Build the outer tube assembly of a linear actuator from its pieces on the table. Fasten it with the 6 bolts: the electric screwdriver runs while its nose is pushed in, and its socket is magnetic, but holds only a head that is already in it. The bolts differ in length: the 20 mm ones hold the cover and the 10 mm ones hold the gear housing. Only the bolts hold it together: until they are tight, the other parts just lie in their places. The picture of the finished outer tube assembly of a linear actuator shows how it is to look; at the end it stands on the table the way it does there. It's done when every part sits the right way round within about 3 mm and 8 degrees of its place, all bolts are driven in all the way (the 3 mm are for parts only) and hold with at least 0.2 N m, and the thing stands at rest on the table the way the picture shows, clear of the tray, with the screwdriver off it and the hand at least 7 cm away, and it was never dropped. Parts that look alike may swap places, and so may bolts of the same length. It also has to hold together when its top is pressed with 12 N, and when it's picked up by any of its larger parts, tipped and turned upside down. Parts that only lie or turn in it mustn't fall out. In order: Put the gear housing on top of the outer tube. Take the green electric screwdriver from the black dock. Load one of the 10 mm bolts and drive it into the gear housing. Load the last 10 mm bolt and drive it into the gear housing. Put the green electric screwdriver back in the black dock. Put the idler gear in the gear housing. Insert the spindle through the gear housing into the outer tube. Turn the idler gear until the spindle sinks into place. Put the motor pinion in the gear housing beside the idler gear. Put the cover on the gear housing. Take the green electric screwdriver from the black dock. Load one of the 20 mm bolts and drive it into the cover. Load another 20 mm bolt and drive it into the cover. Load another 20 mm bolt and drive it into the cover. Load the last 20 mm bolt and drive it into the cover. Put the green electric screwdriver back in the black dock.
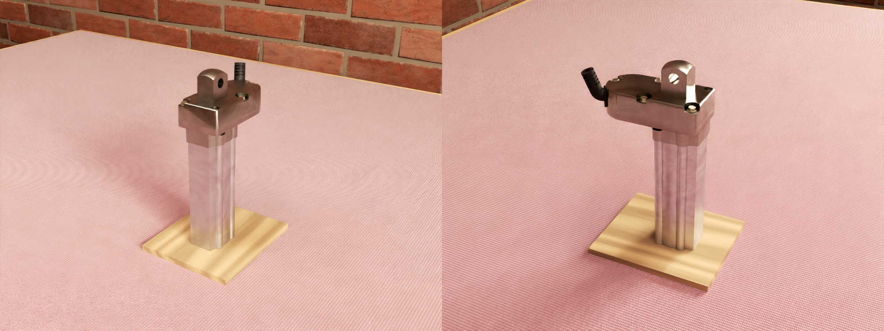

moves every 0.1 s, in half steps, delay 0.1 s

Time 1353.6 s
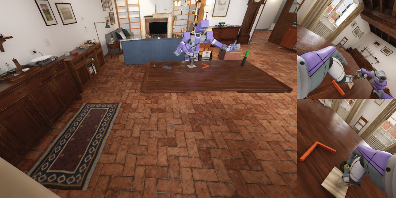C536 R674671738502600499529498404005t518532604i518561604m507543571r490540563e615664800 L775639733407513533533501594024t515480624i515426625m506456575r490460566e817658809

R500448500t499493503i498508504
R500432500i499503501m500500503
R500432500t500499501i499500500
R502448499e502464477
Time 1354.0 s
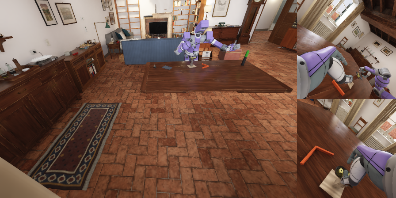C536 R674659738502600498529498404015t517526607i517569608m506543574r490540566e616659796 L775639733407513533533501594024t515480624i515426625m506456575r490460566e817658809

R502470499i500499499
R500488500t500500499
hold
hold
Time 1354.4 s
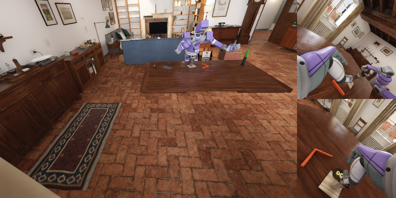C536 R674654738502600499529498404014t517526606i517568607m506543574r490540566e617654793 L775639733407513533533501594024t515480624i515426625m506456575r490460566e817658809

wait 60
Rt500505500i500496500
hold
Ri500496500
Ri500496500
Rt500501500i500496500
